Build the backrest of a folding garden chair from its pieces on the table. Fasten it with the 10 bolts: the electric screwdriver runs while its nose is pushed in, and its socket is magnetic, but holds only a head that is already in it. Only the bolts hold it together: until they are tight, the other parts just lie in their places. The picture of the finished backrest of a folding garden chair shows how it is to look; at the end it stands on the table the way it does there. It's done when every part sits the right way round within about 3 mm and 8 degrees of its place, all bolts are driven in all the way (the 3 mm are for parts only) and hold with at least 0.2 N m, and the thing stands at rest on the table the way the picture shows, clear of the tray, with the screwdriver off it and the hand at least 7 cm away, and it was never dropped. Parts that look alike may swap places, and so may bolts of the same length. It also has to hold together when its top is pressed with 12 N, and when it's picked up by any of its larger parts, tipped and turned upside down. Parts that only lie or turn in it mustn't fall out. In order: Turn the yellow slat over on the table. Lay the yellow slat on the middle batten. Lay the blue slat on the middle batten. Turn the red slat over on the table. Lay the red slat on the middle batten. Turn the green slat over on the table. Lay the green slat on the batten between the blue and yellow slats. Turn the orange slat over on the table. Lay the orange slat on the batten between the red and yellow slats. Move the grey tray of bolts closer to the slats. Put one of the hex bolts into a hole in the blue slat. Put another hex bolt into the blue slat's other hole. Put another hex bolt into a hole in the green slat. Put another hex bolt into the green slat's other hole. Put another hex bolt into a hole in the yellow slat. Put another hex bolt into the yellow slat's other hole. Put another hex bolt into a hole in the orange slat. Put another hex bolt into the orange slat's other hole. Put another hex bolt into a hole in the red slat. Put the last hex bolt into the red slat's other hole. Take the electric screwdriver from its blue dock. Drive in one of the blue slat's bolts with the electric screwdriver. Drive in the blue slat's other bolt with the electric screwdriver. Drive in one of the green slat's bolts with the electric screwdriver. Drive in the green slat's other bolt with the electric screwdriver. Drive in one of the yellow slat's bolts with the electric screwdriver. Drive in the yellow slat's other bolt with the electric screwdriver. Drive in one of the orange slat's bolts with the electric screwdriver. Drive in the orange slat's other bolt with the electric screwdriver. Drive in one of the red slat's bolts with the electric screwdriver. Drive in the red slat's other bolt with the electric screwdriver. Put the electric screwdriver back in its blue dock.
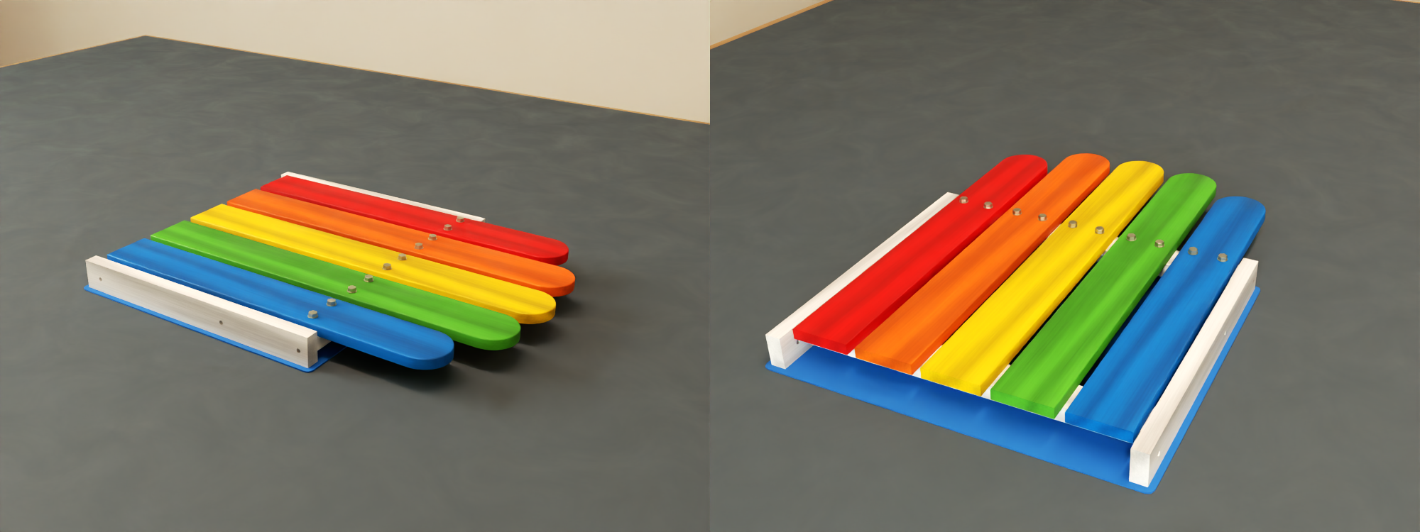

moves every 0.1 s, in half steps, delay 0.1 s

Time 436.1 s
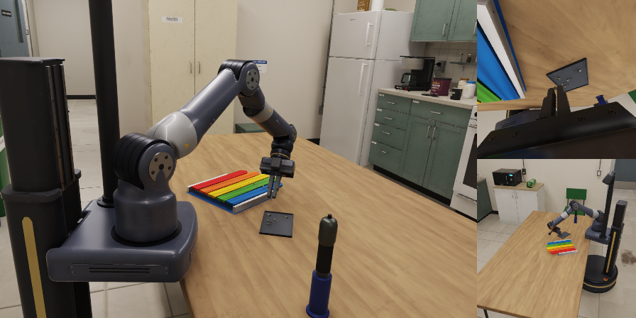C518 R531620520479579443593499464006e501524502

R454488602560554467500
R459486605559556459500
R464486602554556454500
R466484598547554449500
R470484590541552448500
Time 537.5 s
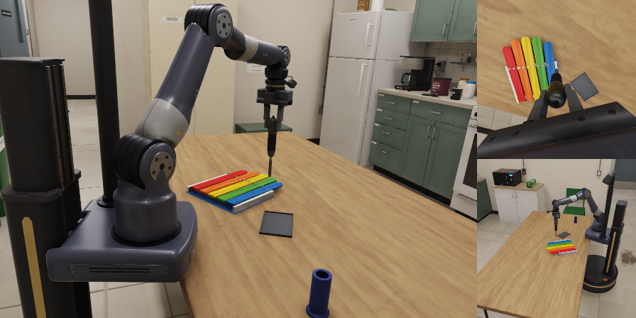C518 R532570548500600499586499450034e482492481

R496522524500492500500
R499516508
R500510502
R500504498
hold
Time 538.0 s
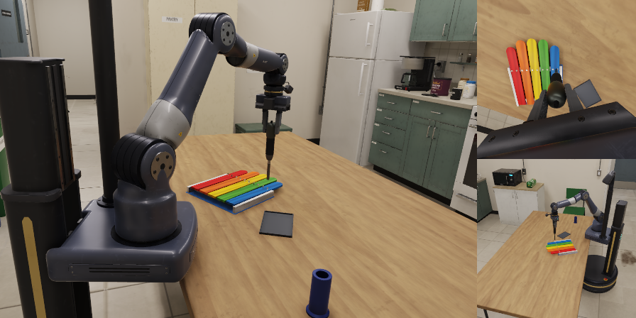C518 R532575553500600499589500454034e484496486

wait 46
R498498498
R499508494
R498518490
R500520488
R499514492
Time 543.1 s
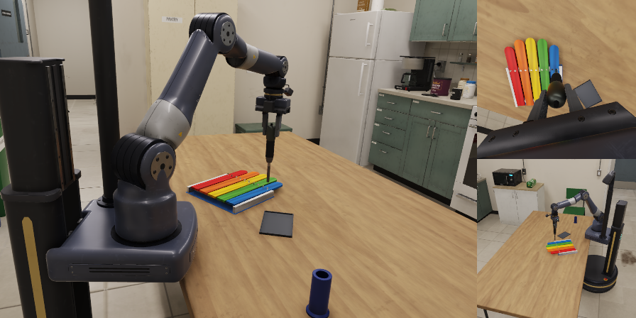C518 R532577552500600499589500454034e484496486

R499510494
R498506498
R500504498
R498502498
R498502498
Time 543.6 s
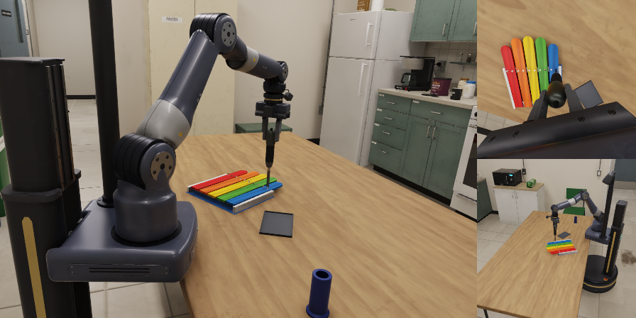C518 R532581551500600499589500454034e484496486

R498502498
hold
hold
hold
hold
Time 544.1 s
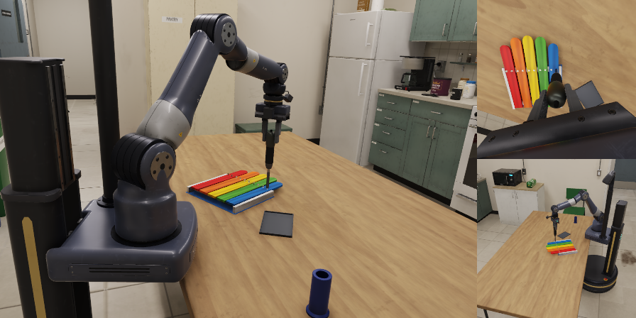C518 R532582551500600499589500454034e484497487

hold
hold
hold
hold
R498502498
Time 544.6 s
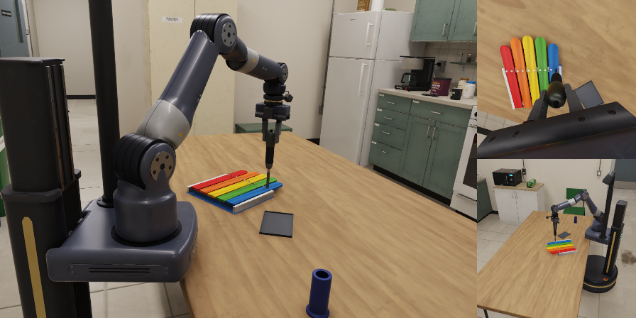C518 R532582551500600499589500454034e484497487

R498506498
R500510498
R500512498
R500508498
hold
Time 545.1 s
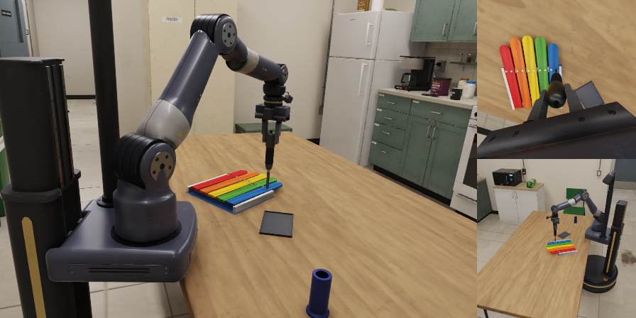C518 R532583551500600499589500454034e485497487

hold
R500508498500500498500
hold
R500508498
hold
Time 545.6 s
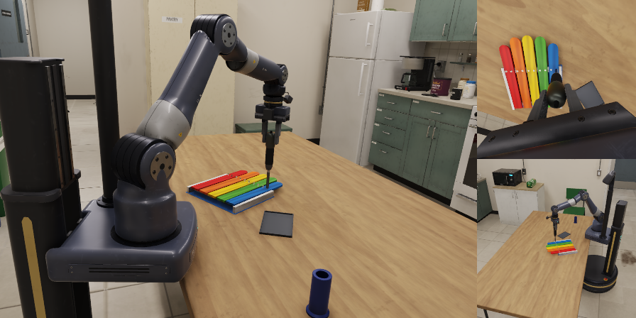C518 R532583551500600499589500454034e485497487

R500508498
hold
R500508498
hold
R500508498
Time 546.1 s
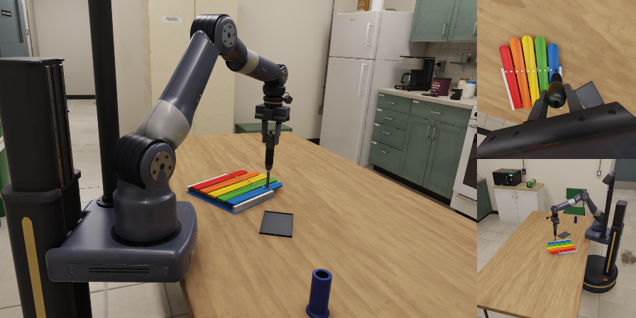C518 R532583551500600499589500454034e485497487

hold
R500508498
hold
R500508498
R500510498
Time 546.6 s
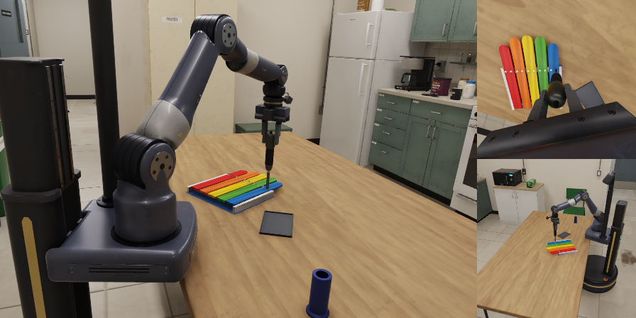C518 R532584551500600499589500454034e485497487

hold
R500508498
hold
hold
hold
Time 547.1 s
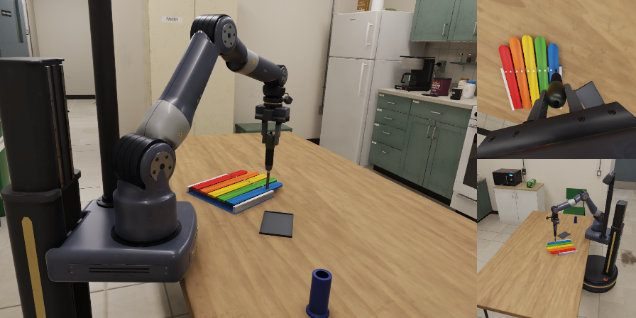C518 R532584551500600499589500454034e485497487

R500508498
hold
hold
R500508498
hold
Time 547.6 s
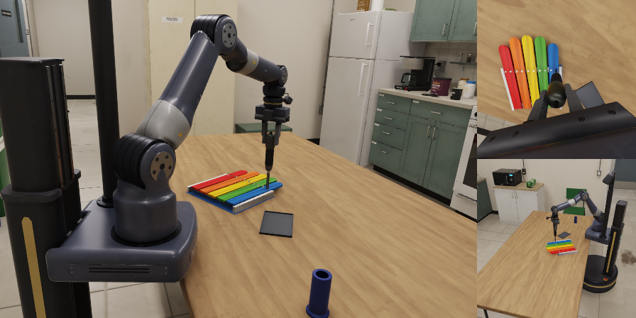C518 R532584551500600499589500454034e485497487

R500510498
hold
R500508498
hold
hold
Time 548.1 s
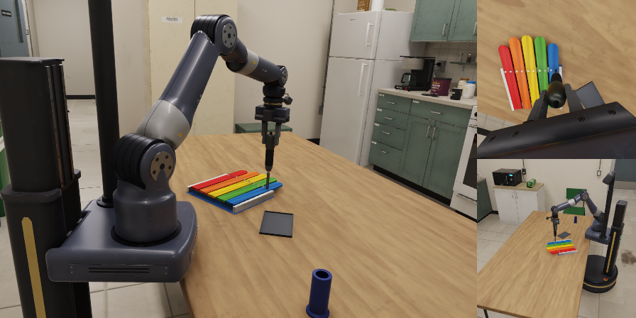C518 R532584551500600499589500454034e485497487

hold
R500508498
hold
R500510498
hold
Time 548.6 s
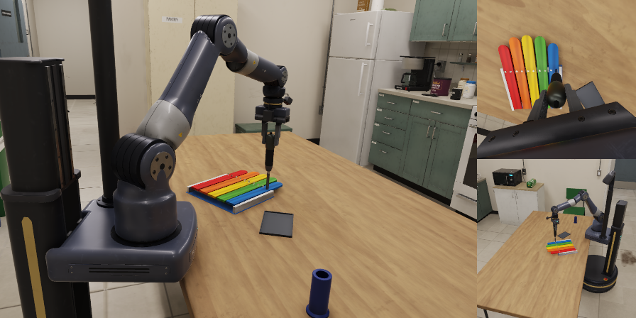C518 R532584551500600499589500454034e485497487

R500508498
hold
hold
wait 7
R500504498
R500498498
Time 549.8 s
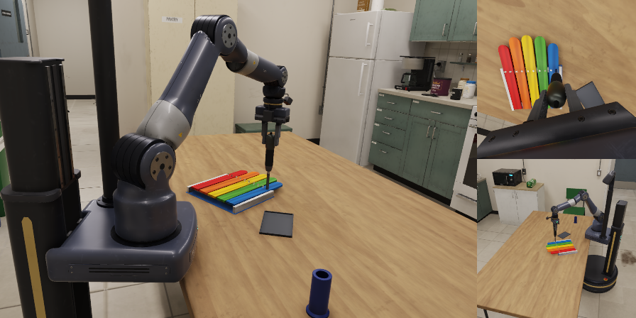C518 R532584551500600499589500454034e485497487

R498490498
R496482499
R491476507
R483478516
R481492517
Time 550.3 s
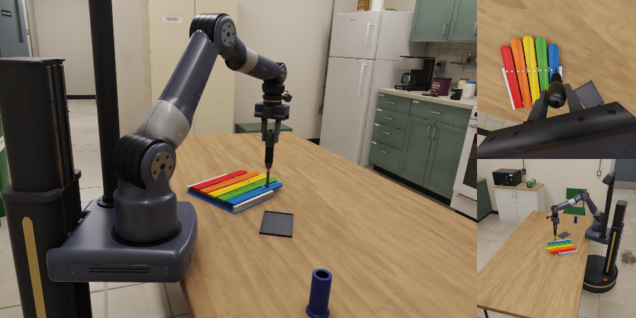C518 R531581552500600499589499454034e484496487

R486500510
R493502503
R498502500
R498502500
R498502498
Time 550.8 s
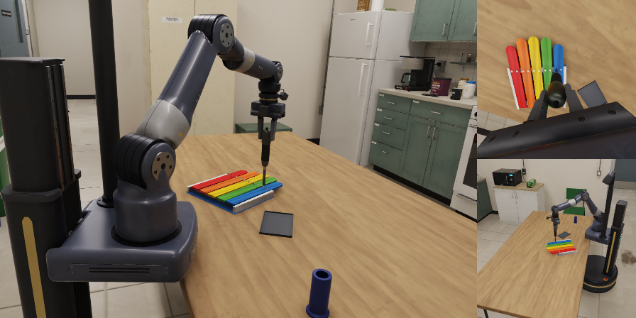C518 R528581555500600499589499454034e483497488

R498504498
R500506498
R500508498
hold
hold
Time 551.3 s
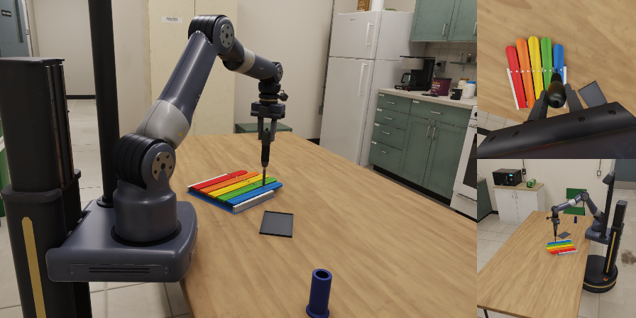C518 R528582555500600499589499454034e483497489

hold
R498504500
R500504500504500501500
R502504500
hold
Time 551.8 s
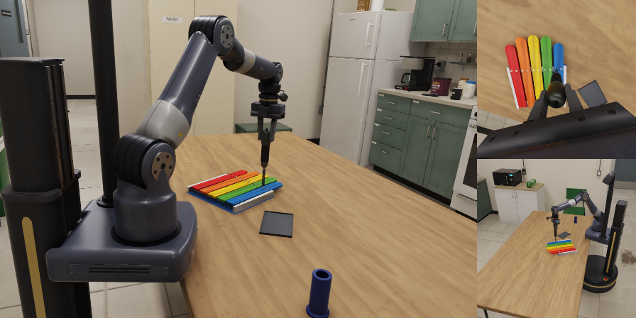C518 R528582555500600499589500454034e483498489

hold
R500496498
R500494500
R500496502
hold
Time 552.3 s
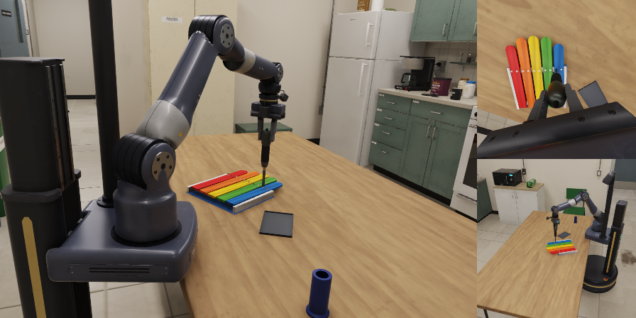C518 R528582555500600499589500454034e483497488

R500500502
R500502502
hold
R500504500
hold
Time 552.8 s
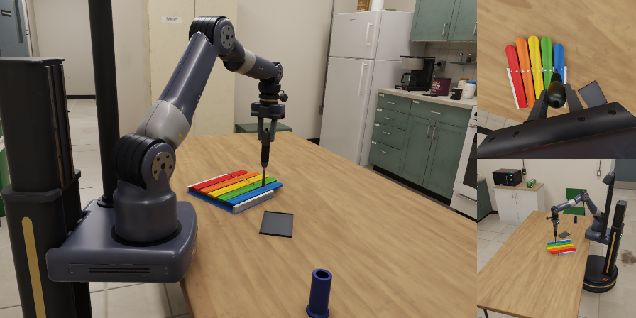C518 R528582556500600498589499454034e483498489

R500502500
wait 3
R500504500
R500506500
R500506500
R500506500
R500508500
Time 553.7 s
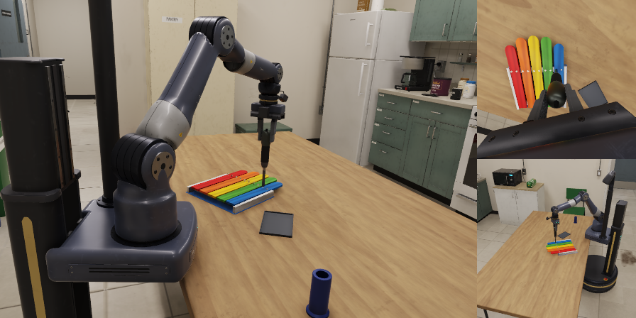C518 R528582556500600498589499454034e483498489

hold
hold
R500508500
hold
hold
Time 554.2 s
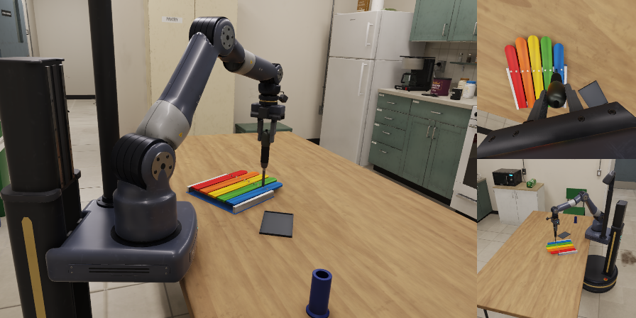C518 R528583555500600498589499454034e483498490

hold
R500508500
hold
hold
hold
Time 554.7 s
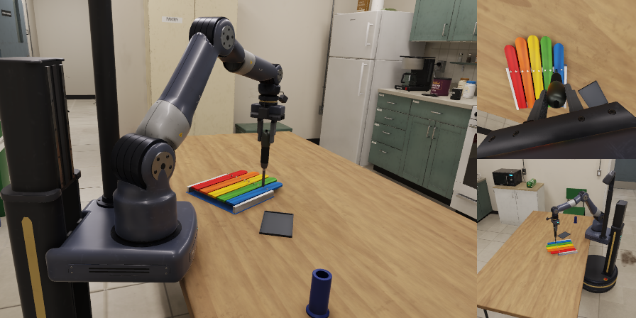C518 R528583556500600498589499454034e483498490

R500508500
hold
hold
hold
R502508500
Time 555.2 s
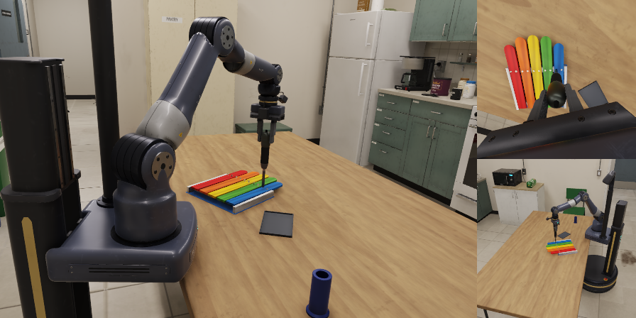C518 R528584555500600498589499454034e483498490

hold
hold
hold
hold
R500508500
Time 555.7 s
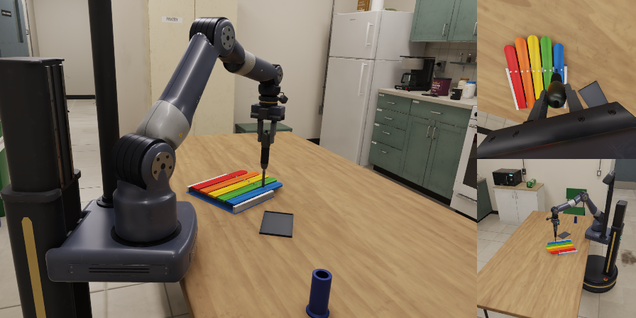C518 R528584555500600498589499454034e484499490

hold
hold
hold
hold
R500508500
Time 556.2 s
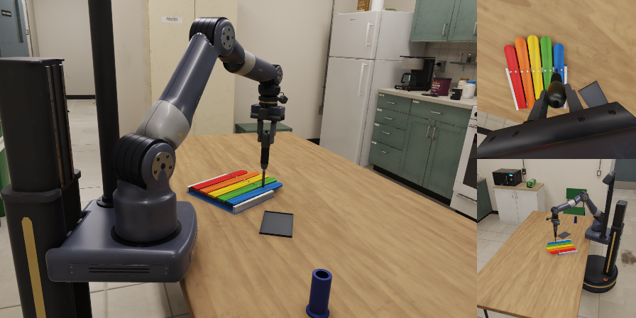C518 R528584555500600498589499454034e484499490

hold
hold
hold
hold
hold
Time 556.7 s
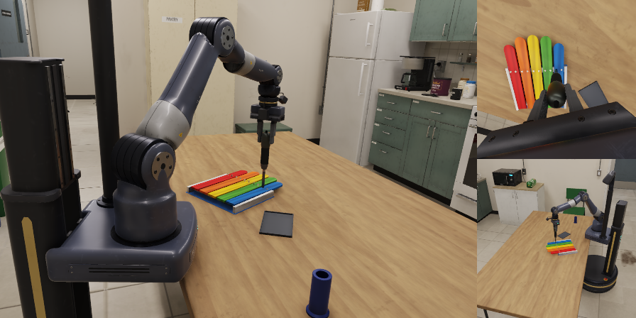C518 R528584555500600498589499454034e483499490

R502508500
hold
R500508500
hold
hold
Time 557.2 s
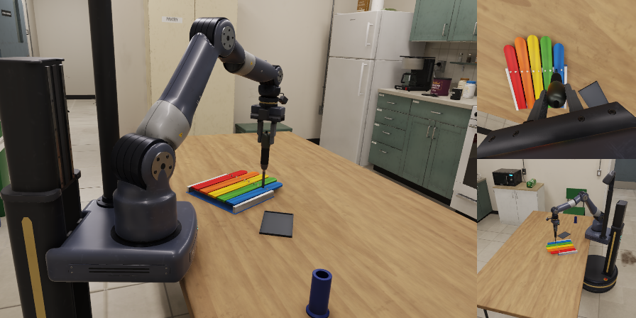C518 R528584555500600498589499454034e484499490

hold
hold
hold
hold
hold
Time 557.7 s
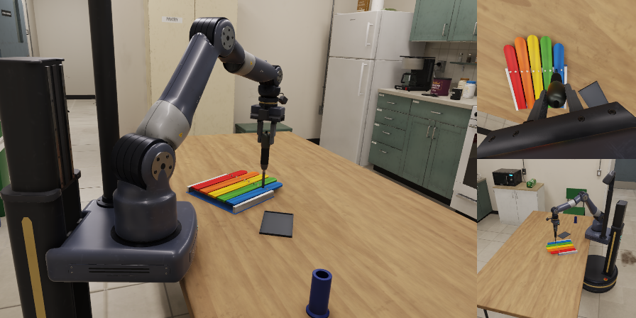C518 R528584555500600498589499454034e484499490

hold
hold
hold
hold
hold
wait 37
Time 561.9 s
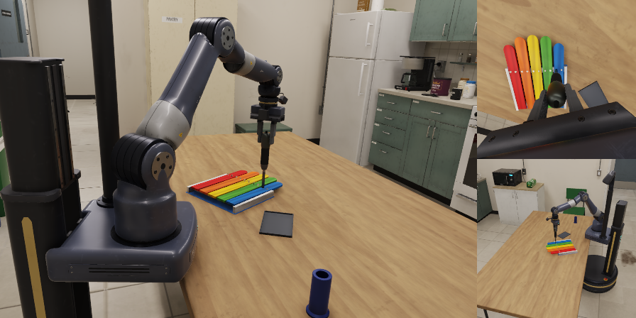C518 R528584555500600498589499454034e484499490

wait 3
R502502500
R502496500
R500488502
R495478503
R487474508
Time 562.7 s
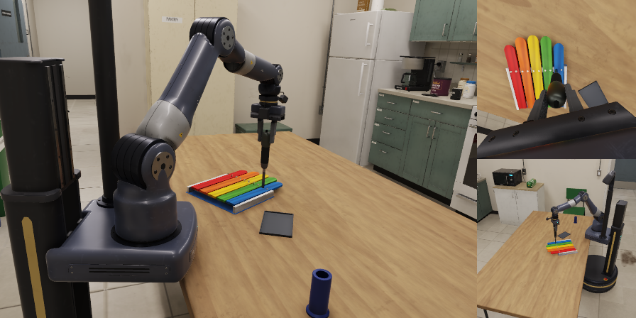C518 R528583556500600498589499454034e483499490

R477482515
R478496513
R487500508
R494500501
R496502499
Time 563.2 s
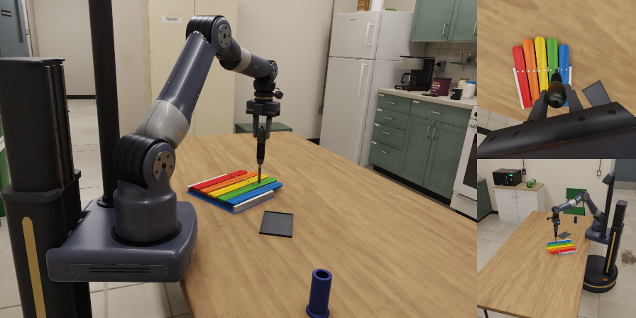C518 R524581559500600499589499454034e481498490

R498504498
R500504498
R501504496
R500506498
R500508498
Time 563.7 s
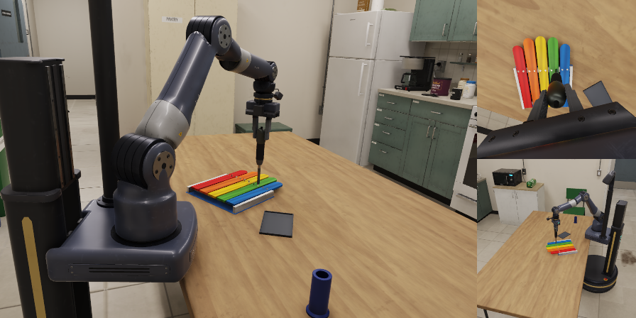C518 R524582559500600500589500454034e481498490

hold
hold
R498504498
hold
hold
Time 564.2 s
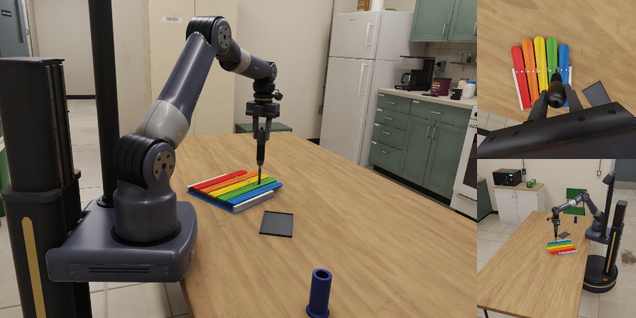C518 R524582559501600498589498454034e481498491

hold
hold
R500502500
R500498498
R500498500
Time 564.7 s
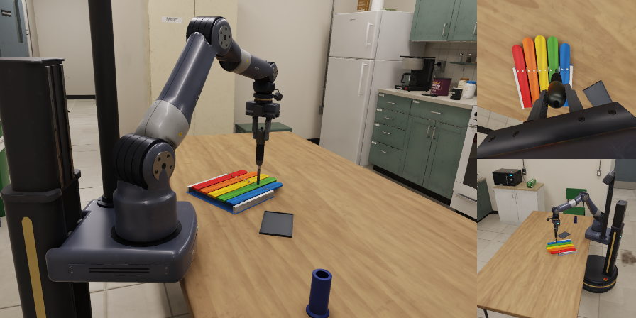C518 R524582559500600499589500454034e481498491

R498500502
hold
R498504500
R498502500
hold
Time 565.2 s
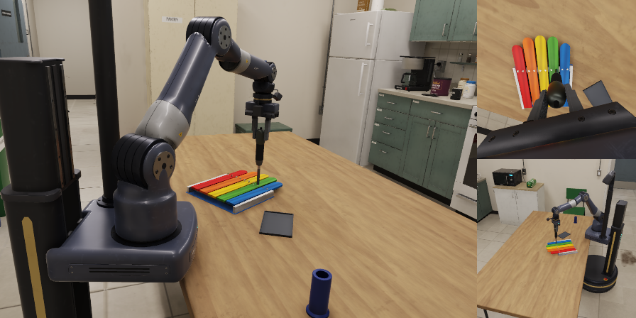C518 R523582559500600498589499454034e481498491

R500502500
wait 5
R500500500
R500496500
R500496498
hold
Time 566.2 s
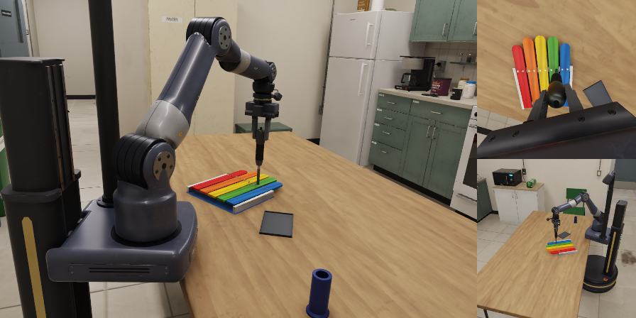C518 R523582560500600498589499454034e481498491

R500498498
R500500500
R500502500
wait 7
R500504498
hold
R500506500
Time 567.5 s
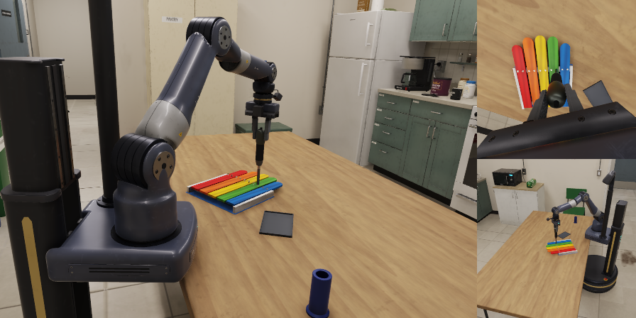C518 R523582559500600499589499454034e481498491

R500506500
R500506500
R500506498
hold
R500506500
